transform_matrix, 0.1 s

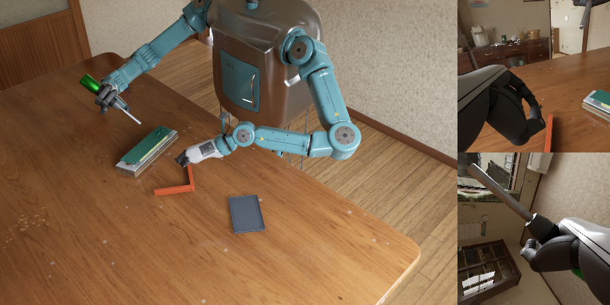R 677 -43 313, 89 42 -17, -14 61 78, 0, tips 35 64 103, 20 38 67, 6 38 66. L 509 140 135, 16 -62 -77, -98 2 -22, 0, tips 18 -39 106, 20 -51 108, 7 -45 63. Base. Camera 1092 1010 1044, -51 -57 -64, -74 67 -1
right matrix: -0.434 -0.139 0.890 0.677 0.668 0.613 0.422 -0.043 -0.605 0.777 -0.173 0.313; gripper: 0.000; thumb: 0.035 0.064 0.103; index: 0.020 0.038 0.067; middle: 0.006 0.038 0.066
left matrix: -0.146 -0.976 0.159 0.509 -0.786 0.018 -0.618 0.140 0.601 -0.215 -0.770 0.135; gripper: 0.000; thumb: 0.018 -0.039 0.106; index: 0.020 -0.051 0.108; middle: 0.007 -0.045 0.063
base: 0.000 0.000 0.000

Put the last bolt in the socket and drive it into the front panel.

right matrix: -0.437 -0.135 0.889 0.677 0.667 0.615 0.421 -0.043 -0.604 0.777 -0.178 0.313; thumb: 0.034 0.065 0.102; index: 0.021 0.047 0.057; middle: 0.006 0.046 0.059
left matrix: -0.011 -0.974 0.228 0.513 -0.750 -0.142 -0.646 0.128 0.662 -0.178 -0.728 0.141; thumb: 0.019 -0.043 0.105; index: 0.020 -0.048 0.106
